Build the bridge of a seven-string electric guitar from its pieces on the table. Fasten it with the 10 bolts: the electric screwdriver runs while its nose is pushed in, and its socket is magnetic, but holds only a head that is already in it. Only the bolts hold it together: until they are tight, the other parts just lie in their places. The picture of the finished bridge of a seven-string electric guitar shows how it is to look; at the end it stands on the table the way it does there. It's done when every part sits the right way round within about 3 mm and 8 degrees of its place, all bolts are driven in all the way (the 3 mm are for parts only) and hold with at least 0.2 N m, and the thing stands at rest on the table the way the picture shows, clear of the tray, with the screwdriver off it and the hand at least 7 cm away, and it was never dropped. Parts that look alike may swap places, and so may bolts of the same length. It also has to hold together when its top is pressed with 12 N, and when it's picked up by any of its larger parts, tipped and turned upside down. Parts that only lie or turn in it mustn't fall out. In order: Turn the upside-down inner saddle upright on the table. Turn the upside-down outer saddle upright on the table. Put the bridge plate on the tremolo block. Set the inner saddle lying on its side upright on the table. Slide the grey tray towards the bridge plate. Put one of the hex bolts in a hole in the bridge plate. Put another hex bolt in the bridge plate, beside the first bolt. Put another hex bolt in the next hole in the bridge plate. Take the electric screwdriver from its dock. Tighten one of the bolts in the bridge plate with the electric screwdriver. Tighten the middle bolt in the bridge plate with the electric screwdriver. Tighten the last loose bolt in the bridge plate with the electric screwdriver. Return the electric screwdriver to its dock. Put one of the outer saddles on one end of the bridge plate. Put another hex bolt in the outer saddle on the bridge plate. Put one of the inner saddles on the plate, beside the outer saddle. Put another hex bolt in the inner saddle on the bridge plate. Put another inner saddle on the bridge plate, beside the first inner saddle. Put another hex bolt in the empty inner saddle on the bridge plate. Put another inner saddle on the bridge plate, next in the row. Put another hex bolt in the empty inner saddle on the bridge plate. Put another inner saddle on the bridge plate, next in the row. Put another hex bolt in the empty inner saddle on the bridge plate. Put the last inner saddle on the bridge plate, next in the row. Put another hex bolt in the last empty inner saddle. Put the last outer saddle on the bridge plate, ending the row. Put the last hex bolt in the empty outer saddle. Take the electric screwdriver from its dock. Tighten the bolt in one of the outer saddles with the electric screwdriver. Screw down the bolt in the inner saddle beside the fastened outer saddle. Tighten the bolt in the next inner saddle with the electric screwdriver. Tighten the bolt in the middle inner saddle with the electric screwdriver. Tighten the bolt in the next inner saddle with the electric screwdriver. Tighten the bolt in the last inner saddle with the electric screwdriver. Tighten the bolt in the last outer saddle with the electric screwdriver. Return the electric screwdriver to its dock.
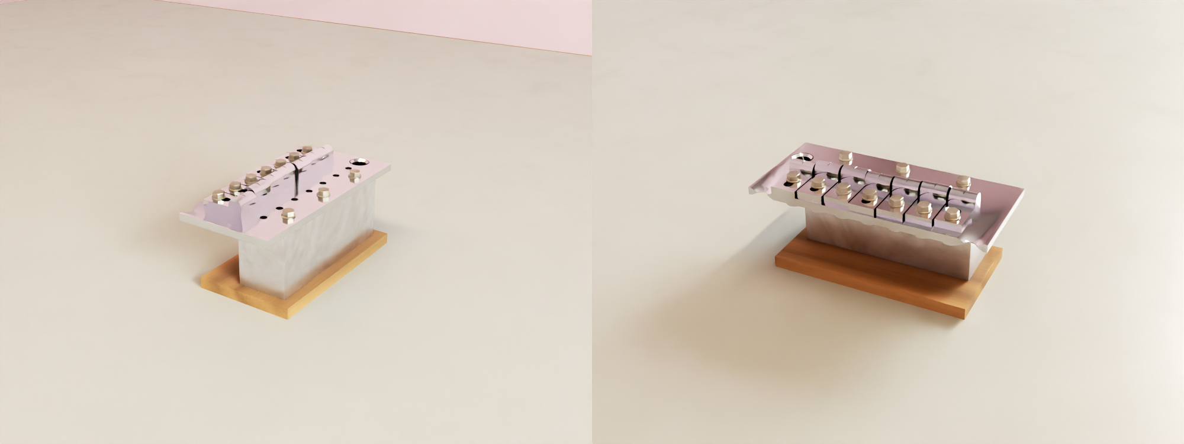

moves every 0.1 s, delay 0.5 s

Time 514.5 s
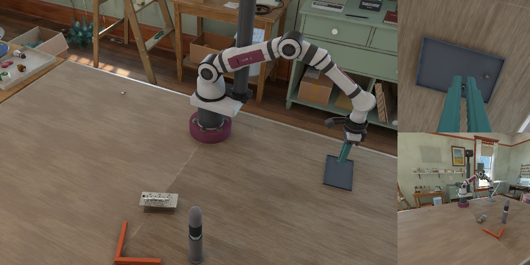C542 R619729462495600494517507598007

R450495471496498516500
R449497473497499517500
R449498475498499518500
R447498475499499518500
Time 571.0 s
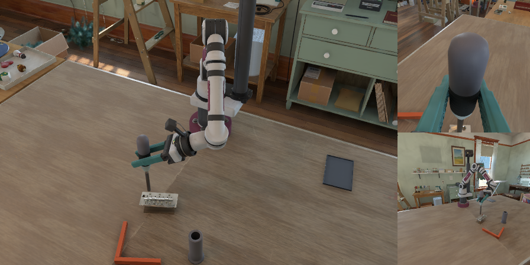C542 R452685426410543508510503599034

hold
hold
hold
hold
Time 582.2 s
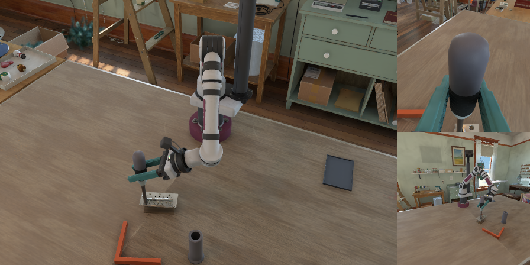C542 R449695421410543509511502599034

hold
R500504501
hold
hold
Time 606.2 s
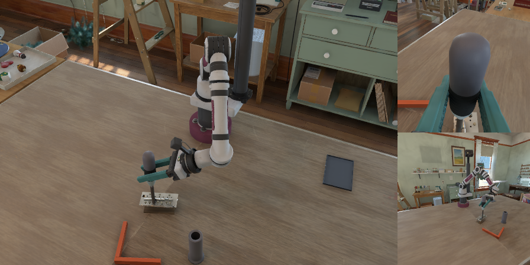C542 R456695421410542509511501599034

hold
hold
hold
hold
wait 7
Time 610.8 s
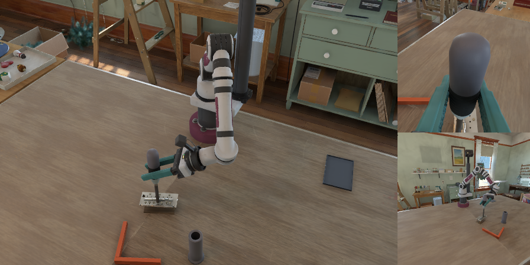C542 R459692421410543509511502599034

R501500500
R501499500
hold
hold
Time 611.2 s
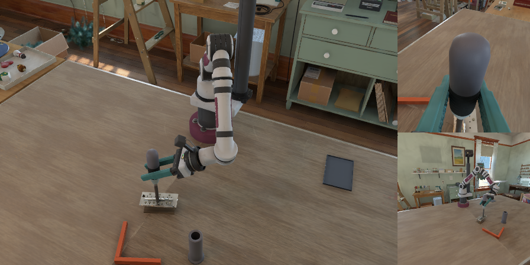C542 R459693421410543509511501599034

hold
hold
hold
hold
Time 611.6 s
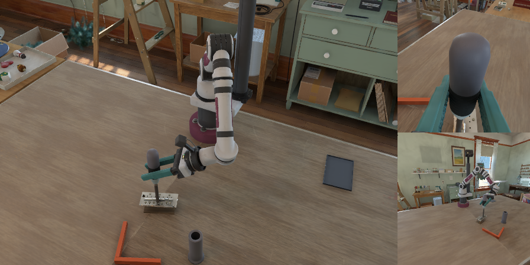C542 R459692421410543509511501599034

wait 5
R501501500
R501502500
R500503500
R500504500
hold
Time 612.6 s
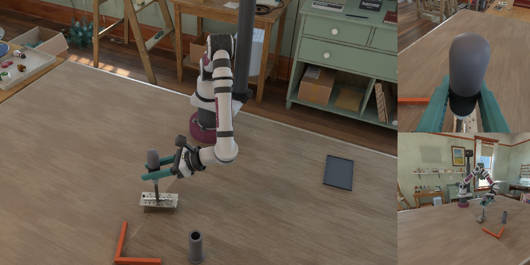C542 R459692421410543509511501599034

R500504500
hold
R500503500
R500503500
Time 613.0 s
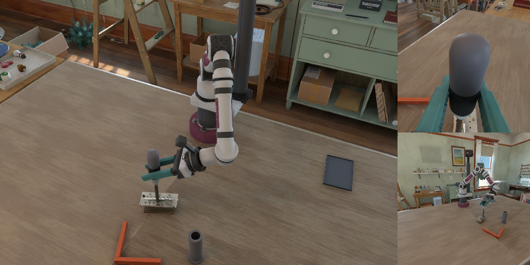C542 R459693421410543509511501599034

R500504500
hold
hold
hold
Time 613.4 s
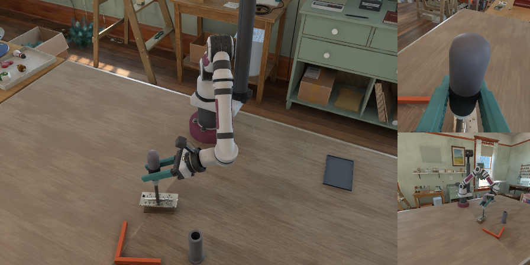C542 R459694421410543509511501599034

hold
R500503500
hold
hold
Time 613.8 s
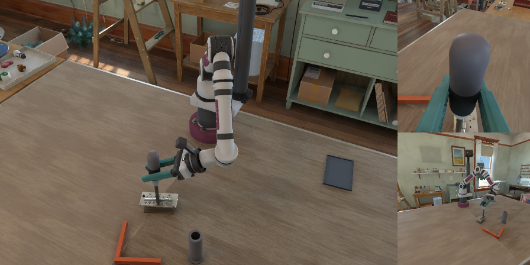C542 R459694421410543509511501599034

R500503501
hold
R500503501
R500504501
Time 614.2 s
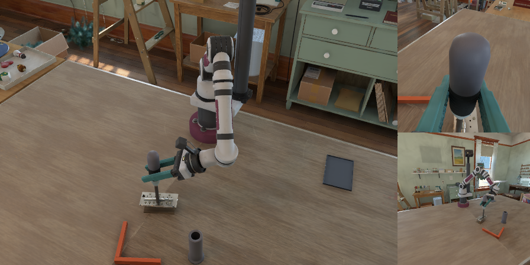C542 R459694421410543509511501599034

hold
hold
R500504500
hold
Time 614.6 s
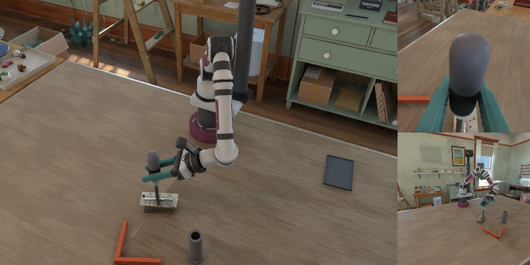C542 R459694421410543509511502599034

hold
hold
R500504500
R500505500
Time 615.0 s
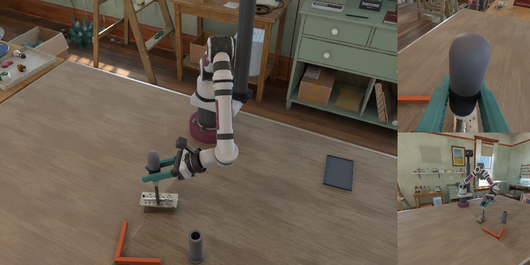C542 R459694421410542509511502599034

hold
hold
hold
hold
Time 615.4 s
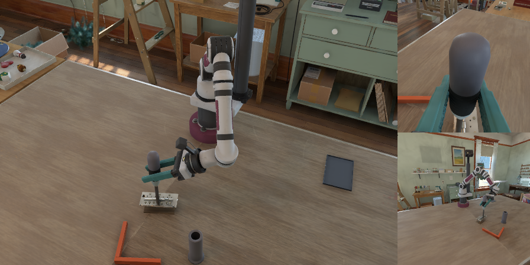C542 R459695421410542509511502599034

hold
hold
R500505500
hold
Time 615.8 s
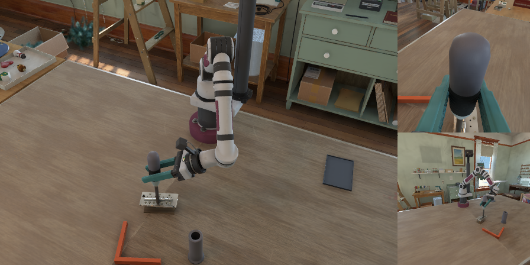C542 R459695421410542509511501599034

R500505500
hold
R500505500
hold
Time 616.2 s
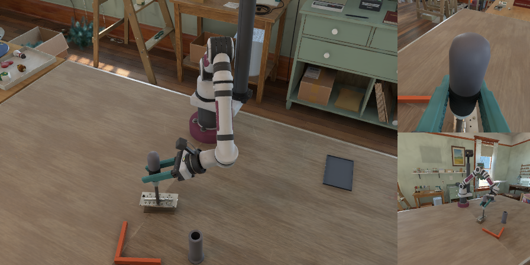C542 R459695421410542509511501599034

R500505500
R500500500500500500500
hold
hold
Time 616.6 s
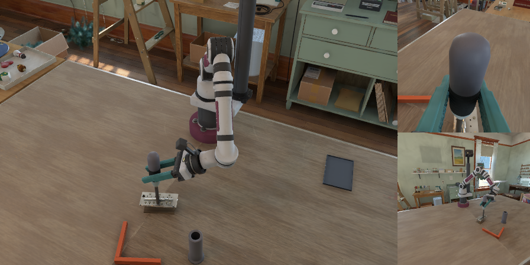C542 R459695421410542509511501599034

hold
hold
hold
hold
